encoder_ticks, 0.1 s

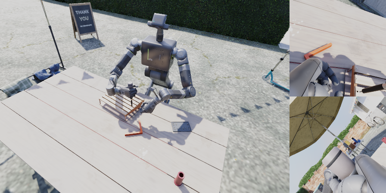R joints 53 16 -44 64 141 -70 -1, 484 39 272, -72 68 11, 69 70 18, 0, tips 36 63 103, 20 35 72, 5 35 73, -9 29 69, -21 28 68. L joints 40 30 -31 97 60 -70 66, 530 84 124, -17 -79 -60, -92 -10 38, 4, tips 17 -33 106, 18 -62 108, 6 -44 74, -10 -40 66, -21 -39 59. Torso joints 272. Base. Camera 1292 431 948, -70 -29 -65, -42 90 5
2656,2228,1549,2778,3656,1256,2033,0,36,63,103,20,35,72,5,35,73,-9,29,69,-21,28,68,2502,2394,1691,3151,2735,1257,2794,4,17,-33,106,18,-62,108,6,-44,74,-10,-40,66,-21,-39,59,272,0,0,2048

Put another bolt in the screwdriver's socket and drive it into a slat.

2657,2228,1548,2779,3654,1257,2032,0,34,74,97,21,45,55,6,40,51,-10,42,50,-22,39,48,2502,2394,1691,3151,2735,1257,2794,4,17,-33,106,18,-62,108,6,-44,73,-10,-41,66,-21,-39,59,272,0,0,2048
